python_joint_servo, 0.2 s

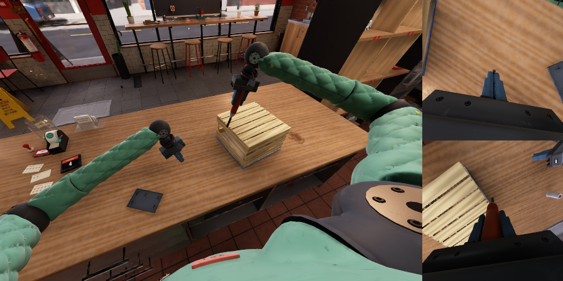R joints 60 68 -52 118 -91 92 -123, 678 -376 1126, 9 20 -97, 18 96 22, 30. L joints 51 27 -68 108 70 -88 88, 633 -59 886, -14 -27 -95, -28 93 -22, 2. Torso joints 762. Base. Head -21 46. Camera 139 -33 1521, 64 -25 -72, -36 -93 0
right.servo_j([1.049, 1.190, -0.900, 2.054, -1.583, 1.601, -2.147])
right.gripper.move(0.030)
left.servo_j([0.895, 0.473, -1.195, 1.893, 1.221, -1.544, 1.536])
left.gripper.move(0.002)
torso.move(0.762)
base.move(0.000, 0.000, 0.000)
head.move(-0.371, 0.802)

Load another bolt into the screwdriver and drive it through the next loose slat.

right.servo_j([0.954, 1.278, -0.844, 2.087, -1.502, 1.393, -2.134])
right.gripper.move(0.021)
left.servo_j([0.886, 0.390, -1.133, 1.815, 1.257, -1.540, 1.743])
left.gripper.move(0.000)
